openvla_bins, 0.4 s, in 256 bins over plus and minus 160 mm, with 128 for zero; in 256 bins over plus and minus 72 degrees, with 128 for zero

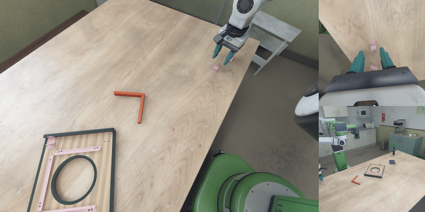R 266 -207 609, 0 45 89, -72 -61 31, 45. Base. Head -57 63. Camera 533, 0 -45 -89

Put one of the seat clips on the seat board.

127 137 151 128 128 128 96 128 128 128 128 128
